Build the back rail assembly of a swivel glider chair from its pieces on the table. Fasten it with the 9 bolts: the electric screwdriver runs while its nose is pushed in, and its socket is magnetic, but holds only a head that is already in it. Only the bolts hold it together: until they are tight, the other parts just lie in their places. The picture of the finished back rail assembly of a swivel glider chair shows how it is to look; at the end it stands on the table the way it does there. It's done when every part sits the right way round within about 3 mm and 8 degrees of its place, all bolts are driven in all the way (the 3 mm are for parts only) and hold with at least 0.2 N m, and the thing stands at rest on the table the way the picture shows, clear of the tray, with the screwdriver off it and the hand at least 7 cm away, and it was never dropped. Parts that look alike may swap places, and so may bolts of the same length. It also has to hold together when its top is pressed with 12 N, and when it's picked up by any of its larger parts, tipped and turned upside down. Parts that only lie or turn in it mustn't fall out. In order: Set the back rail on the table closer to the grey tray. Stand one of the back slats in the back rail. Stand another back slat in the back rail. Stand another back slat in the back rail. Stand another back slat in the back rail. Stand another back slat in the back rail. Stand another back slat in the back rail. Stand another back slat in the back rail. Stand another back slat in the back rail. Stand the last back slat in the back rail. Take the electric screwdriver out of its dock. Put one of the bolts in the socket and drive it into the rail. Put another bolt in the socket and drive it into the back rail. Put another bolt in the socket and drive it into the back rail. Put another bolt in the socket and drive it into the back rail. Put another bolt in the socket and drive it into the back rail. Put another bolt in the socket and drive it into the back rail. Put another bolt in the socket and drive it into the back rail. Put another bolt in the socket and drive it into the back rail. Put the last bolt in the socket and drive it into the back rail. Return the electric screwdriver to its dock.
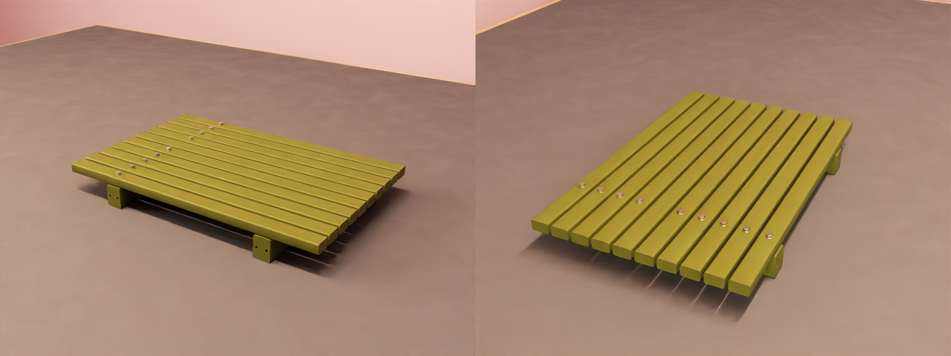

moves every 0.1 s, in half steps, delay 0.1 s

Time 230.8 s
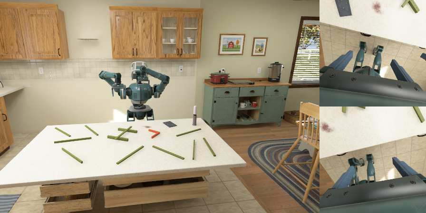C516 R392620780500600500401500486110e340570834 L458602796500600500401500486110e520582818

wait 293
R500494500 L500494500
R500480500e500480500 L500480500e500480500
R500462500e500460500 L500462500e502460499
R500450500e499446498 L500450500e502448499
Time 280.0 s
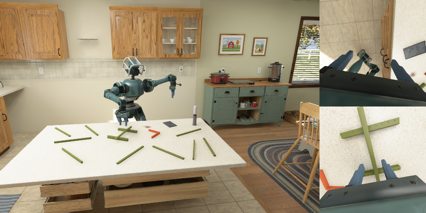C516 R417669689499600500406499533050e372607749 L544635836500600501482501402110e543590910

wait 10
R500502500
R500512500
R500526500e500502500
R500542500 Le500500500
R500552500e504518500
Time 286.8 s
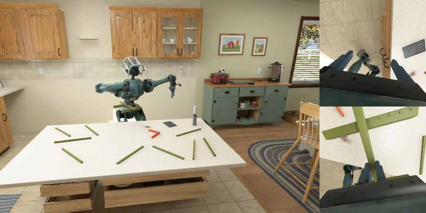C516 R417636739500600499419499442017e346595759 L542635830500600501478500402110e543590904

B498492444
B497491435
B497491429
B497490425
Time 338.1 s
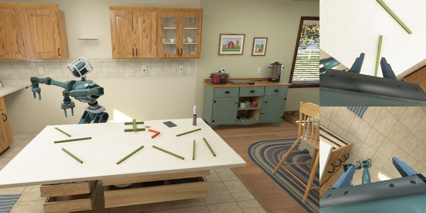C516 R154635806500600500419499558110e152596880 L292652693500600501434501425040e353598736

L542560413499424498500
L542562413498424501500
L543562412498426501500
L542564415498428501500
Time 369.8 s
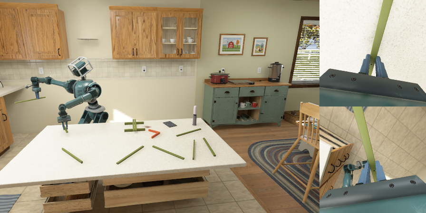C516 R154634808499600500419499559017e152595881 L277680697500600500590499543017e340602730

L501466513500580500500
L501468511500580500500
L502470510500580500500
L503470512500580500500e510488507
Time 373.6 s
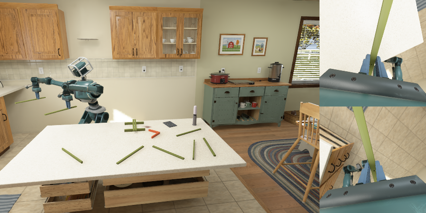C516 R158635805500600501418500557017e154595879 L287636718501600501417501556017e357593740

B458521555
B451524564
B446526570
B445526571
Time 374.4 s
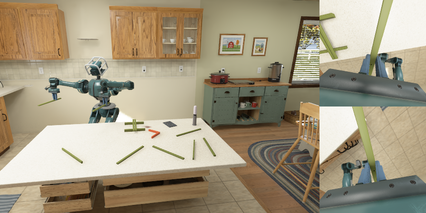C516 R218634791499600500403499524017e188595857 L369635754500600500403500524017e427593799

R497502499499500498500 B489506515
B500503508
B506504515
B508507530
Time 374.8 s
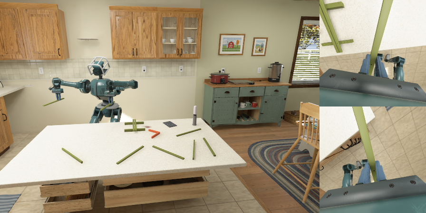C516 R224634787500600500402500520017e191596853 L376635757501600501402500520017e433593805

R502498499 B509512544
B512516555
B514519563
B515520571
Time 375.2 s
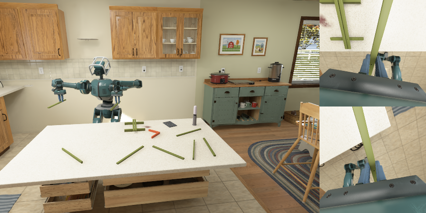C516 R244634767500600500400500504017e201596827 L400635761500600501400500504017e448593817

B516521575
B517522577
B516522575
B515520573
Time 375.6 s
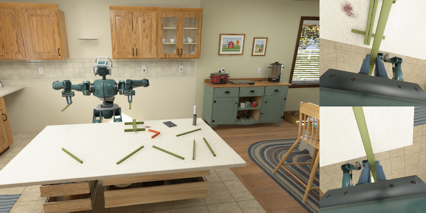C516 R279634745500600500402500482017e224596794 L432636773500600501402500482017e466593838

B514518567
B513516558
L500500500 B511513547
B508510535
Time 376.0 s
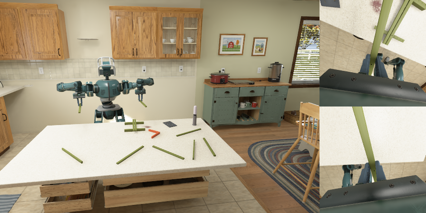C516 R309634733499600500406499465017e246596771 L454636787500600501406500465017e476593858

B505506522
hold
hold
hold
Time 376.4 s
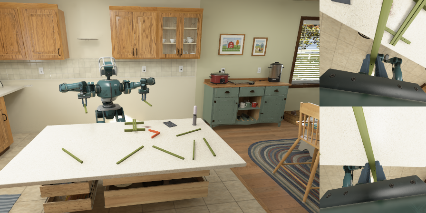C516 R315634731500600500408500462017e251596767 L459636791500600501408500461017e478593862

hold
hold
hold
hold
hold
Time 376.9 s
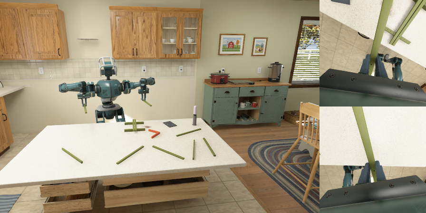C516 R315634731500600500408500462017e251596767 L459636791500600501408500461017e478593862

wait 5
R505502502
R518506505
R537512509500502500500
R559522515500504500500
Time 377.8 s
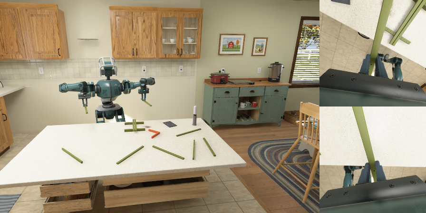C516 R319636732500600500407500462017e253595765 L459635791500600501408500461017e478593862

R580530521500504500500
R594532523499504498500
R599534525499506498500e570490466
R599536525
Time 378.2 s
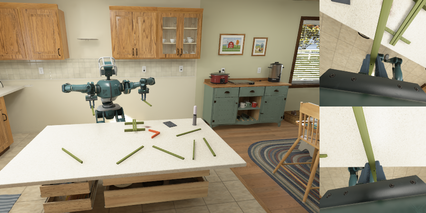C516 R338642736500600500406500466017e266594758 L459635791500600501408500461017e478593862

R599538523500504500500
R598536521500506500500
R595532520499506498500
R597532519499506498500
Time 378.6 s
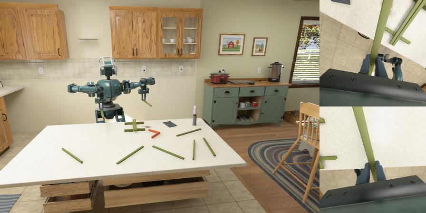C516 R359650741499600500405499469017e284595752 L459636791500600501408500461017e478593862

R598532517499504498500e593504491
R596534518499504498500
R592532519499506498500
R594534523
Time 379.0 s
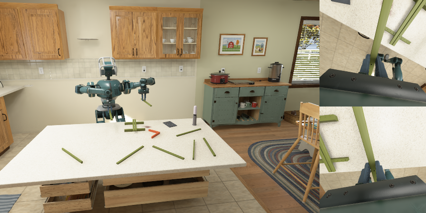C516 R379657745500600500404500473017e304597751 L459636791500600501408500461017e478593862

R598534521497504499500
R600532520497506499500
R601532520500506500500
R603532519500504500500
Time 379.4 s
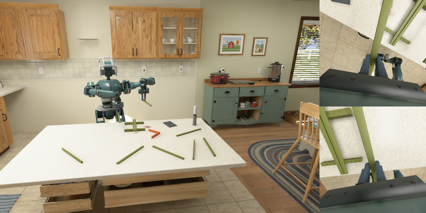C516 R403665750499600500403499477017e326602755 L459635791500600501408500461017e478593862

R602532517499504498500
R595538516497504499500
R578546513497504499500
R552556507
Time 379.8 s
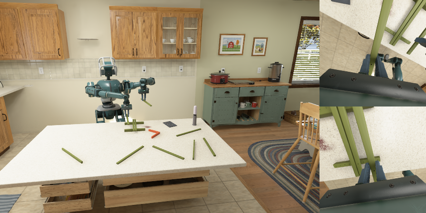C516 R420673754499600500402499480017e347610766 L459636791500600501408500461017e478593862

R528556503499502498500
R511542499
R503526501
R499510498
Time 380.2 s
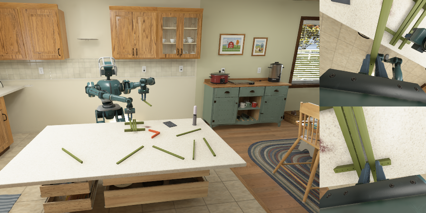C516 R424682754500600500402500480017e351616770 L459636791500600501408500461017e478593862

hold
hold
hold
hold
R500500500
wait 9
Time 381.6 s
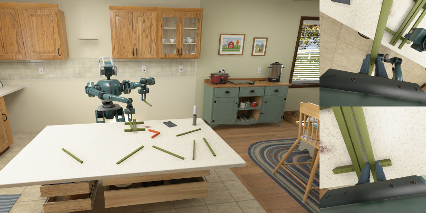C516 R424682754500600499402500480017e351616770 L459636791500600501408500461017e478593862

hold
R501504502
R502514504503500501500
R502518504
R503516503
R503510503
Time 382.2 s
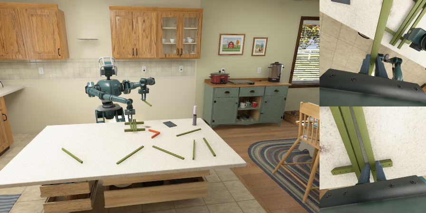C516 R424685755499600501402500480017e352618772 L459636791500600501408500461017e478593862

R501508502
R498506501
R498506501
R498504501500500500500
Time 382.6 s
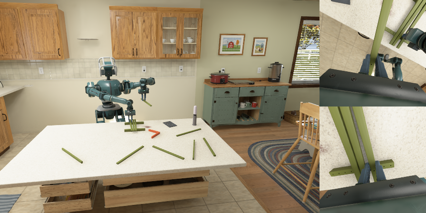C516 R424687755500600500402500480017e352619772 L459636791500600501408500461017e478593862

hold
hold
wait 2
R499502503
hold
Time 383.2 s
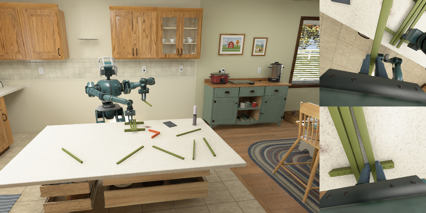C516 R424687755500600499402500480017e352619772 L459636791500600501408500461017e478593862

hold
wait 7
R499500503503500501514
R499500503503500501506
R500500500
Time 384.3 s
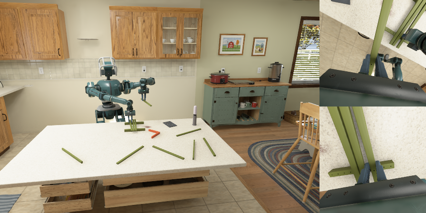C516 R424687755499600500402499480027e352619772 L459636791500600501408500461017e478593862

hold
R499500498501502497500
R499498498500508487500
R499494498502512475500
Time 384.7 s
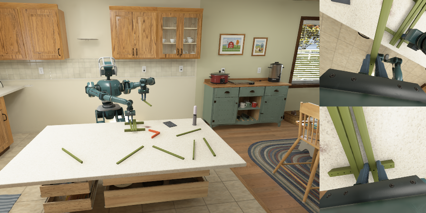C516 R424687755501600501402501481023e350618769 L459636791500600501408500461017e478593862

R499492498505508467500
R497494499506502464500
R497496499507500466500
R500496500505500473500e450502472
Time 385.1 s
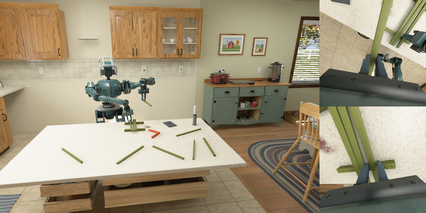C516 R424686755524597503404525486023e335619759 L459636791500600501408500461017e478593862

R504498500504500485500
R511500499
R513500500
R514500502
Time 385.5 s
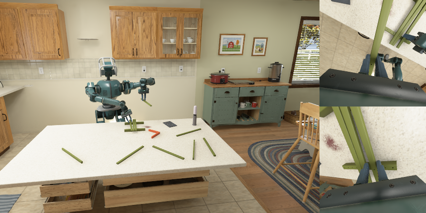C516 R425686755534594505407534487023e333619758 L459635791500600501408500461017e478594862

R512500501
R510500502
hold
R503500501
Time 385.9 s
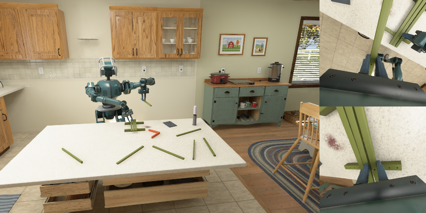C516 R428686755533594505407534487023e335619759 L459636791500600501408500461017e478594862

R502500499
hold
hold
hold
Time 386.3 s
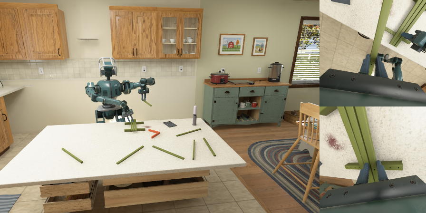C516 R428686755533594505407534487023e336619759 L459636791500600501408500461017e478594862

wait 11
R497490499 L496504495
R493476499 L488512488500502500500
R485452496 L473528475500504500500
R475432494498500501500 L458542460500506500500
R451428489499500503500 L444552451500508500500e489496441
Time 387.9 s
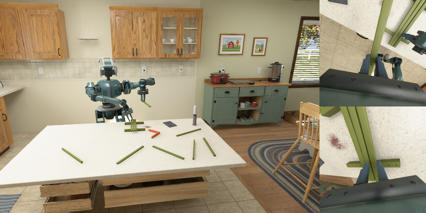C516 R425676755533594504407534487023e332614757 L453641786500600501407500464017e477594856

R423444485499500507540 L441554448497508499500
R403456481500500509540 L437556445497508499500
R396466479501500511540 L437556445498510501500
R395466478501500511540 L439554444498510501500
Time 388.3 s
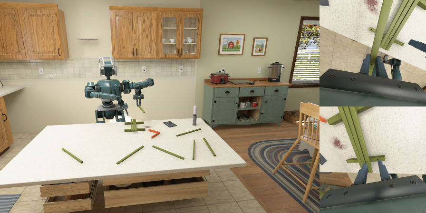C516 R409667751529596504405529487040e316605751 L442652776500600501405501469017e473595841

R397464481498500510540 L438554442498508501500
R395462482498500510540 L438552441500508500500
R395462478499498512540 L440548442500508500500e456514428
R396464475501498511539 L445552446497508499500
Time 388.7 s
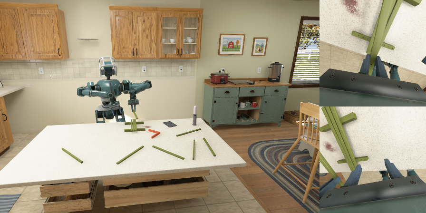C516 R384658746522598502403522486080e297600750 L428664762500600501403500476017e465599825

R399468476501500511500 L447560452497508499500
R398470474499500512500 L459562464498506501500
R395468473499500512500e422482518 L477560480
R394466476501500511500 L492548493
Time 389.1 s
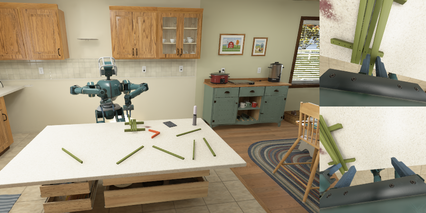C516 R365652742516599501402516486110e280597753 L419675755500600501402500480017e458605816

R396464479501500511500 L497536499
R397464481498500510500 L500520500
R398466483498500510500 L500508500
R397464481499500512500e436492534
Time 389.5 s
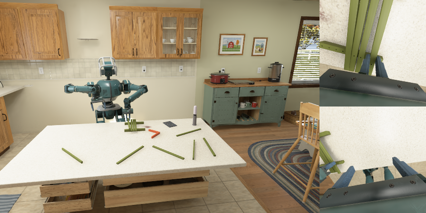C516 R341643737508600500401508486110e264596759 L419682754500600500402500480017e458608815

R398464479501500511500
R408468481500500509500
R420476484500500509500
R441482487499500507500
